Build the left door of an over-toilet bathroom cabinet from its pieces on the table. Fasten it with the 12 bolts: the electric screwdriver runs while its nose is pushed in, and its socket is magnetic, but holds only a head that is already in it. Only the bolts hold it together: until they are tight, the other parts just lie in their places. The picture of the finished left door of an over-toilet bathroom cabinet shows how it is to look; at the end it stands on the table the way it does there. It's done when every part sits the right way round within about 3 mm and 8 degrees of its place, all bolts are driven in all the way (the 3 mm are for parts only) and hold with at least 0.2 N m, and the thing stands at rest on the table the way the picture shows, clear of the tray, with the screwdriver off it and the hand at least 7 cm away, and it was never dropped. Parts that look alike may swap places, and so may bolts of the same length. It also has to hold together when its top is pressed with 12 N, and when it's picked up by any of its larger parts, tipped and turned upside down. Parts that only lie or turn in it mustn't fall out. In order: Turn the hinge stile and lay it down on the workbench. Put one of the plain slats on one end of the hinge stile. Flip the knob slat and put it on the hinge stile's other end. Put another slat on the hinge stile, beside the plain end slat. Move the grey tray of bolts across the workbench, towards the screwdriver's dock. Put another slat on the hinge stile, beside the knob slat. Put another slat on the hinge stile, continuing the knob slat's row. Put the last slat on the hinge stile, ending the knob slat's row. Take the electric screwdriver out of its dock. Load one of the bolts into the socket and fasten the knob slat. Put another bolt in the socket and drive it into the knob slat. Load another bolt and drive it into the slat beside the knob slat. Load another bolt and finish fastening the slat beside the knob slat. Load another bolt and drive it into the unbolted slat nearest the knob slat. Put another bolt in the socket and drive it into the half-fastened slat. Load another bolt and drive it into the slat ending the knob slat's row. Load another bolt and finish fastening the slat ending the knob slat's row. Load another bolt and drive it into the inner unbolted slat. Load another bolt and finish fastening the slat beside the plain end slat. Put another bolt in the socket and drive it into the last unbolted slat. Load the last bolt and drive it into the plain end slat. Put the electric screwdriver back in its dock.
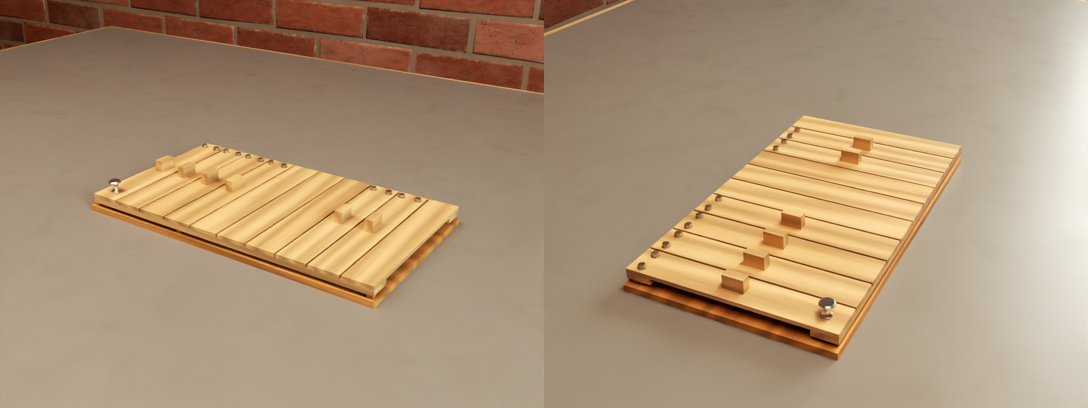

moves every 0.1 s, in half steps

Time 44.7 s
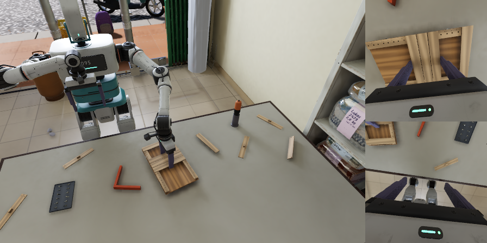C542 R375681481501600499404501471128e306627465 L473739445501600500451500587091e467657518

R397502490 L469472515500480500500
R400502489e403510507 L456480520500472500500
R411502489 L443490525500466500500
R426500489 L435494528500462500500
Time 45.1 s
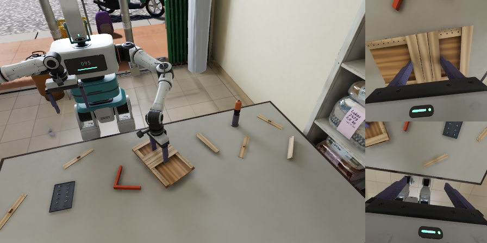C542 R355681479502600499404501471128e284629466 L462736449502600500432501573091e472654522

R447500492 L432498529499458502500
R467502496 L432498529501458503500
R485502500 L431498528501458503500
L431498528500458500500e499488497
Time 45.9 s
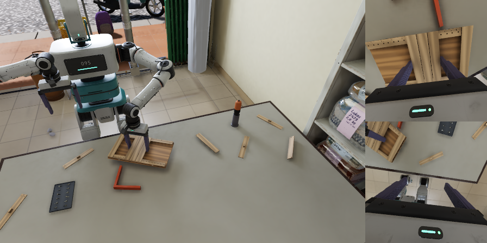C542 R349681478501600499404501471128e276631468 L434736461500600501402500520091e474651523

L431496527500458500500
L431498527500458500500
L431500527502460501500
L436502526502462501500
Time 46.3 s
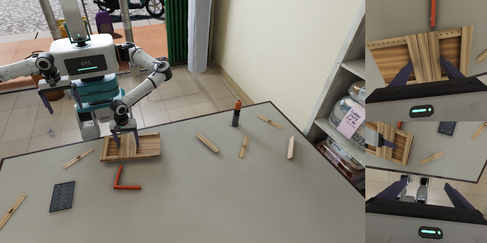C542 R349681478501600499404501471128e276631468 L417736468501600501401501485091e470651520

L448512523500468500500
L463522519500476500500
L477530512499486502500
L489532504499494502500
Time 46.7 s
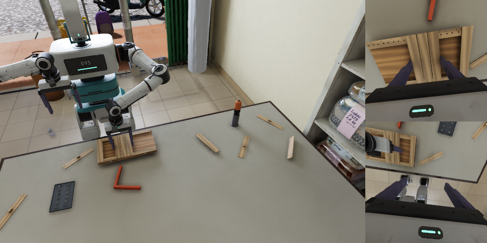C542 R349681478501600499404501471128e276631468 L410742471500600500405500469091e467654517

L495528502e493510495
L499522502
L502512501
L502508501
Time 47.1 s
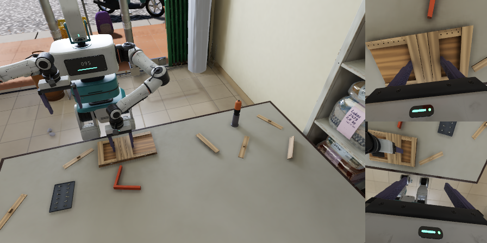C542 R349681478501600499404501471128e276631468 L410746471500600501405500469091e466656516

L501504498
L500502500
L500502500500500500500
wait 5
L500504500500500500521
hold
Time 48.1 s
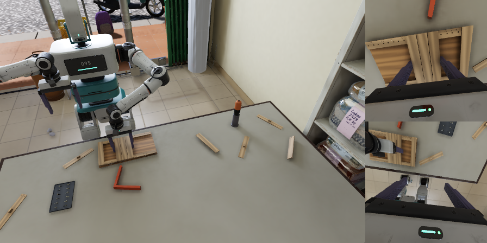C542 R349681478501600499404501471128e276631468 L410746471500600501405500469091e466656516

hold
hold
hold
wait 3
L500498500
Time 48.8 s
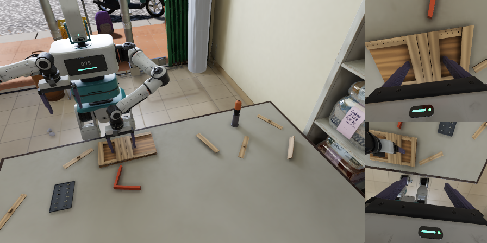C542 R349681478501600499404501471128e276631468 L410747471500600501405500469112e466657516

L500490500
L500480500
L502466501
L503456499
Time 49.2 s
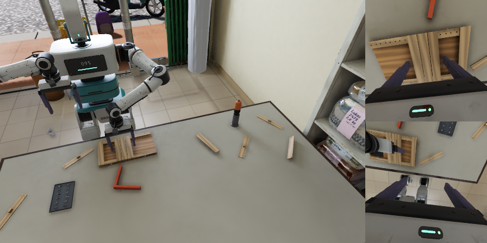C542 R349681478501600499404501471128e276631468 L410743471500600500405500469112e467655517

L500454500
L500460500
L500470500
L500482500
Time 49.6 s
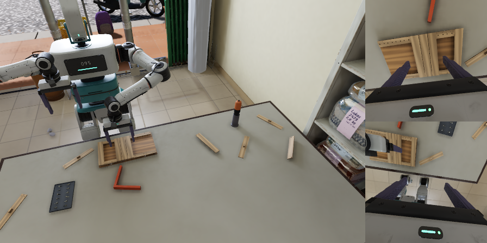C542 R349681478501600499404501471128e276631468 L410734471500600500405500469112e468650517

L500494500
hold
hold
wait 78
R501504498500502500460
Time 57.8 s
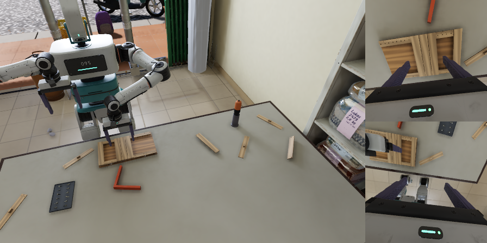C542 R349681478501600499404501471128e276631468 L410733471500600501405500469112e468650517

R500512496500506500460
R500524489500512500460
R501540483500522500460
R502556475500532500460e493518497
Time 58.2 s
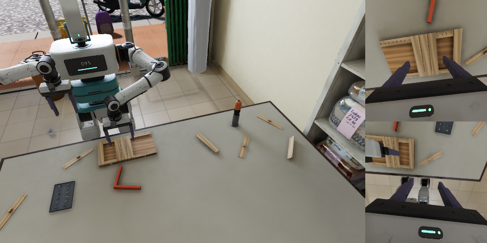C542 R349687476501600499402501481075e276633467 L410733471500600501405500469112e468650517

R501570468500538500460
R501580463500542500464
R503584464498546499500
R503582464498546499500
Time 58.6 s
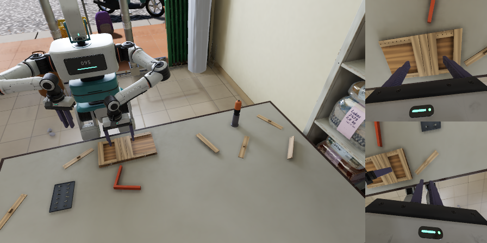C542 R349704468500600500401500513018e275641466 L410733471500600501405500469112e468650517

R504582467498544499500
R504582467498544499500
R505582465498546499500
R502578466500542500500e505530498
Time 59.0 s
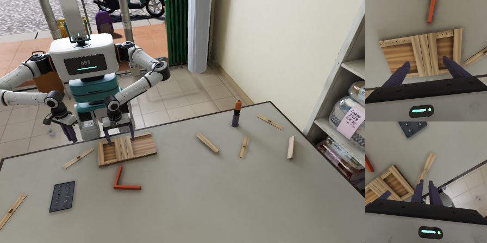C542 R350720462500600499409500542018e276649466 L410733471500600501405500469112e468650517

R501568472500536500500
R503554479498530499500
R502536486498520499500
R499520493498510499500
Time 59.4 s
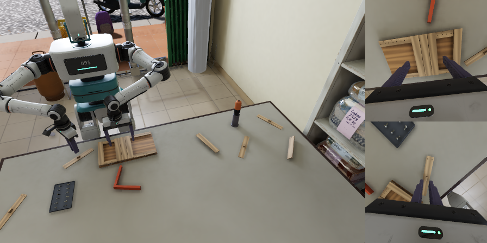C542 R350734456499600500424500565018e277655465 L410733471500600501405500469112e468650517

R500508496498504499500
R500502500
hold
hold
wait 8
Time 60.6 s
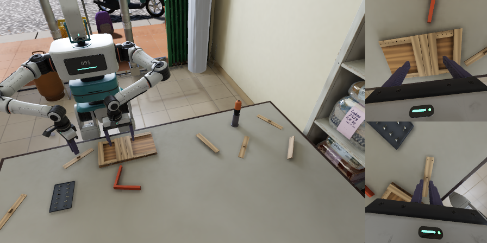C542 R350735456500600499425500566018e277655465 L410733471500600501405500469112e468650517

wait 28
R500502500
R500508500
R499516502
R498528504
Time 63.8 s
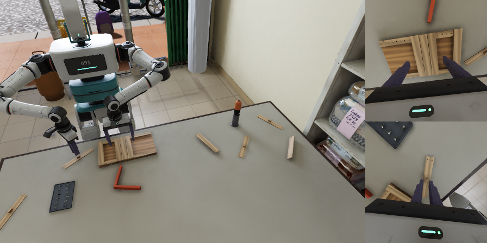C542 R350738456499600499425500566018e277656465 L410733471500600501405500469112e468650517

R498536504501502498500
R498538504
R499536502
R502526501
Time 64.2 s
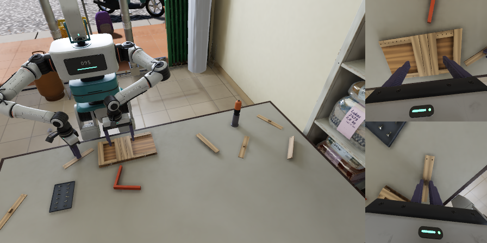C542 R350746457500600500426500567018e278660466 L410733471500600501405500469112e468650517

R502518501
R502512501
R500508500
R500504500
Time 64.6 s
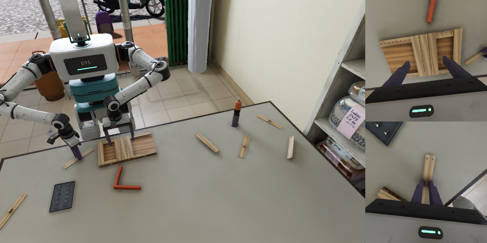C542 R350748457500600499426501567018e278661466 L410733471500600501405500469112e468650517

hold
R500502500500500500481
hold
hold
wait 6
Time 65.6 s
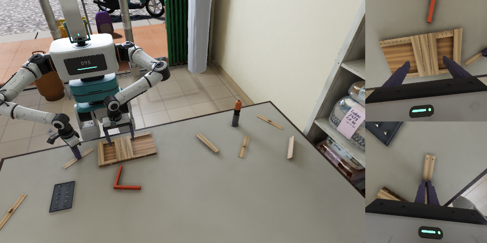C542 R350748457500600499425501567007e278661466 L410733471500600501405500469112e468650517

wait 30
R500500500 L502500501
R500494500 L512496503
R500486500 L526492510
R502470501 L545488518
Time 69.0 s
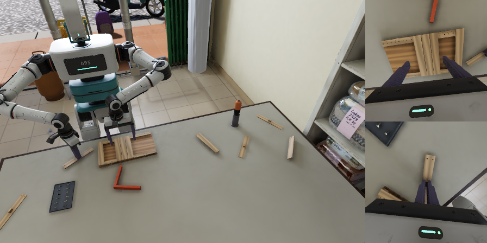C542 R350747457500600499426501567007e278661466 L413732472500600501405500469112e470649519

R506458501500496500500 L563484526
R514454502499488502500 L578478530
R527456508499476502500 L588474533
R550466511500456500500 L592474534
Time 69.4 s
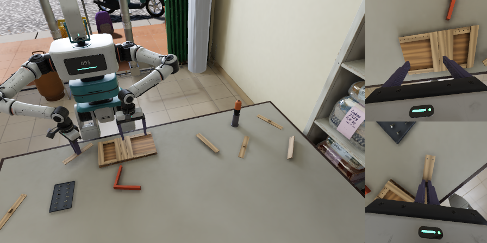C542 R353737457500600499419501559007e280657465 L430728479500600500405500469112e481647533

R569478513502438501500 L590476533
R583486515500428500500e582488484 L582478527
R590492518500422500500 L568482524e521488551
R586496518500426500500e585498496 L547488518
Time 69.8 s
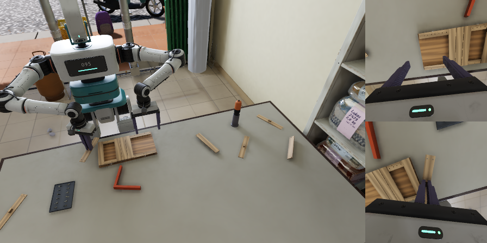C542 R368734460500600499402500518007e297654462 L446724484500600500405500469112e488646548

R578502517499436497500 L528492510
R562516514499454497500
R547518508499470497500
R528522506500486500500 L500500500
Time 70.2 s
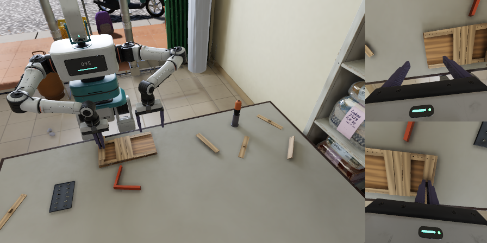C542 R385736464501600499404501473007e311656462 L451722486500600500405500469112e489645551

R515518505500496500500
R508512501
R502506501
hold
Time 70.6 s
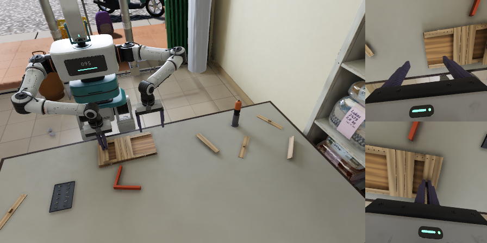C542 R387739464501600499404501471007e313658463 L451722486500600501405500469112e489645551

R500502500
hold
hold
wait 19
R500504500
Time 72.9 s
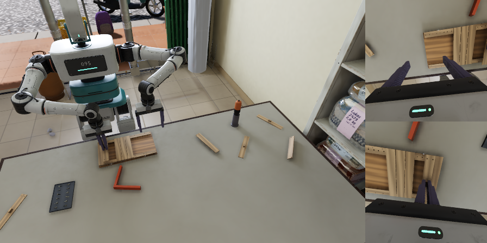C542 R387739464501600499404501471007e313658463 L451722486500600501405500469112e489645551

R502512501
R503520499
R503522499
R503518499
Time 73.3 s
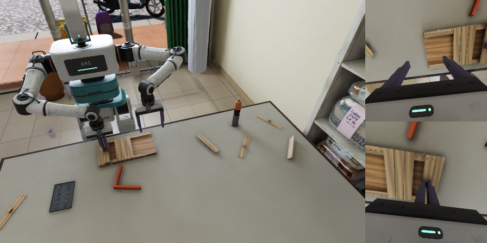C542 R388743464501600500404501471007e314660463 L451722486500600501405500469112e489645551

R503514499
R502510501
hold
R500504500
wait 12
R500504500500500500514
R500504500500500500507
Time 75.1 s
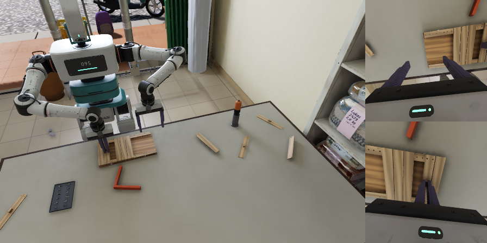C542 R388744464501600499404501471007e315661463 L451722486500600501405500469112e489645551

R500502500
R500500500
hold
R500494500
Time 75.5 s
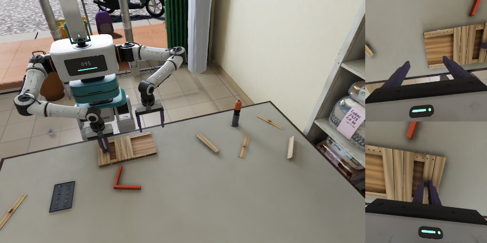C542 R388744464501600499404500471014e315661463 L451722486500600501405500469112e489645551

R500484500
R500466500
R500450500
R498452499
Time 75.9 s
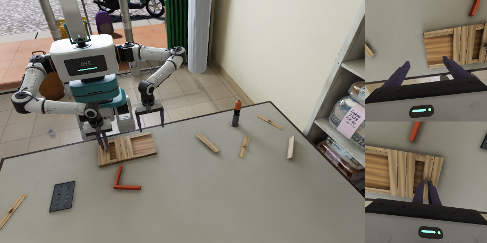C542 R388737464501600499404501471014e314657463 L451722486500600501405500469112e489645551

R500466500
R500480500
hold
hold
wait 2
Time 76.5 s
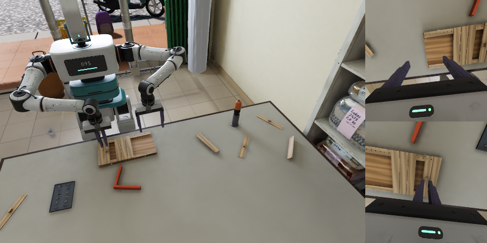C542 R388732464501600499404501471014e313655463 L451722486500600501405500469112e489645551

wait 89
L500500500500500500460
L506502501500498500460
L519504502500496500460
L539508502500494500500
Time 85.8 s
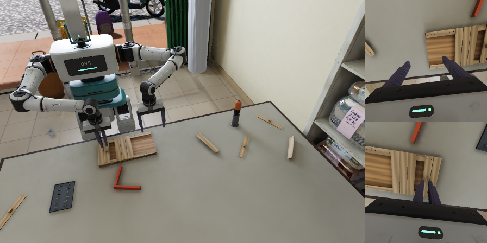C542 R388732464501600499404501471014e313655463 L454722487500600501406500467099e490645552

L559510500500492500460e507498523
L574512500500490500460
L587516501500490500470
L592518504501488498500
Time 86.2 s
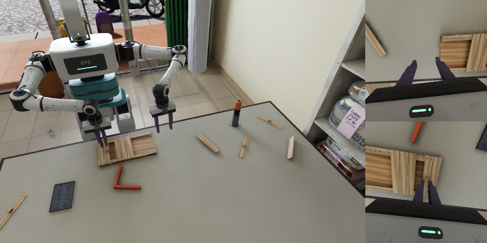C542 R388733464501600499404501471014e314654463 L471726487499600501408500460053e491646558

L593514502501486498500
L593516502500488500500
L593518502498488499500
L592518504499488497500
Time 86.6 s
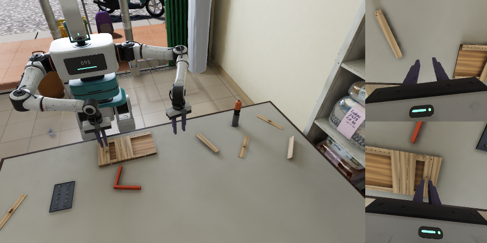C542 R388732464501600499404501471014e314654463 L492729487499600501413500451042e492648561

L592516506501486498500
L591514503498486499500
L591514503498488499500
L583514504501490498500
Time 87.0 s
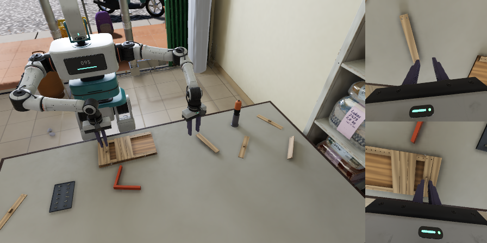C542 R388732464501600499404501471014e314654463 L510732488499600501417500444042e492650560

L571514503501490498500
L555510500499492497500
L536506498499496497500
L518502499
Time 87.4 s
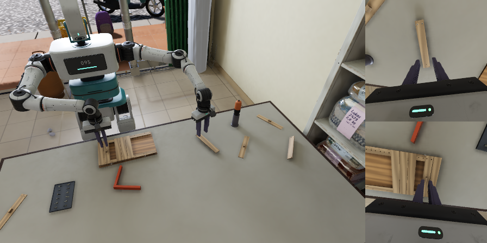C542 R388732464501600499404501471014e314654463 L522735489499600501421500439042e491652555

hold
hold
hold
L502500501500498500500
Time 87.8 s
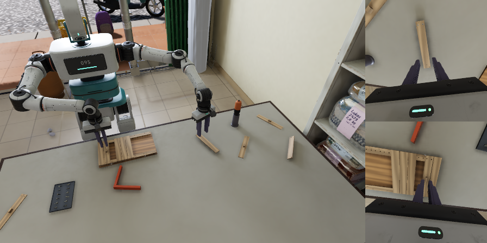C542 R388732464501600499404501471014e314654463 L523735489500600501421501439042e491652555

hold
hold
L498500499
hold
hold
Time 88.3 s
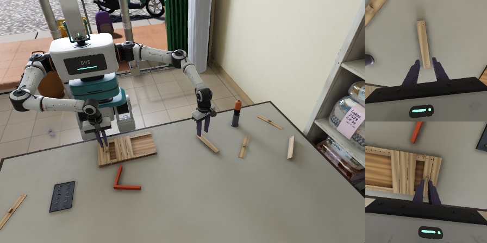C542 R388732464501600499404501471014e314654463 L523735489500600501421501438042e491652555

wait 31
L500506500
L501512498
L503522499
L502532501
